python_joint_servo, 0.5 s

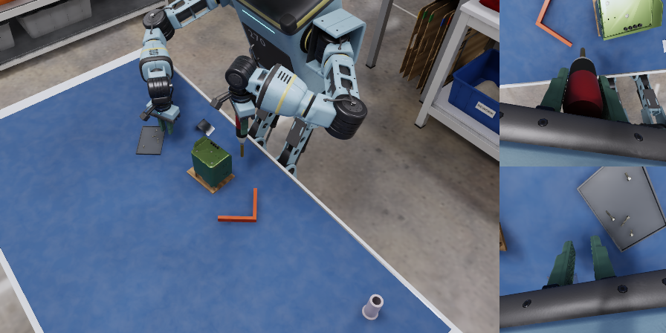R joints 90 20 -86 83 -108 85 37, 517 -81 89, 0 0 -100, 43 -90 1, 22. L joints 113 55 -77 117 -81 103 43, 422 256 321, 0 0 -100, -34 -94 0, 37. Torso joints 459. Base. Camera 1017 1021 1329, -40 -48 -78, -78 63 1
right.servo_j([1.578, 0.349, -1.493, 1.442, -1.890, 1.490, 0.649])
right.gripper.move(0.022)
left.servo_j([1.969, 0.959, -1.338, 2.037, -1.422, 1.805, 0.751])
left.gripper.move(0.037)
torso.move(0.459)
base.move(0.000, 0.000, 0.000)

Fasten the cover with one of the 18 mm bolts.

right.servo_j([1.516, 0.413, -1.469, 1.410, -1.931, 1.451, 0.917])
right.gripper.move(0.016)
left.servo_j([1.971, 0.959, -1.337, 2.036, -1.420, 1.807, 0.751])
left.gripper.move(0.027)
